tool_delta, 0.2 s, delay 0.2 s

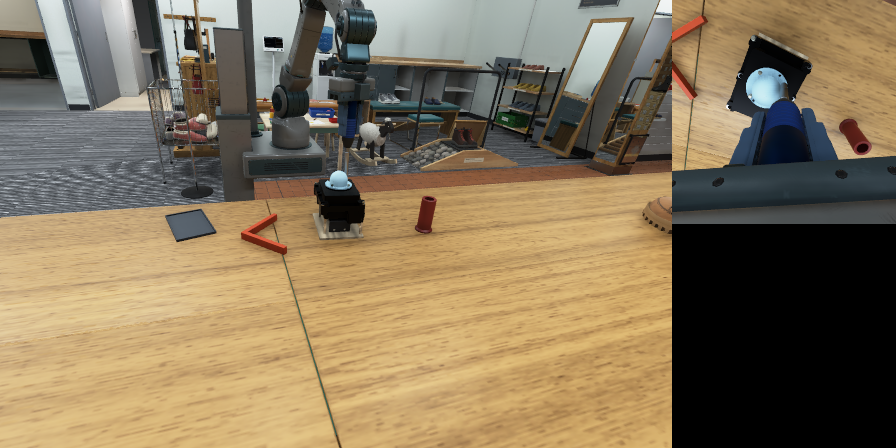R 44 200 876, 0 100 0, 76 0 65, 33. Base. Camera 458, 3 47 88, 100 -6 0

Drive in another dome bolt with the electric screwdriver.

R500500504500500500467 B500500500
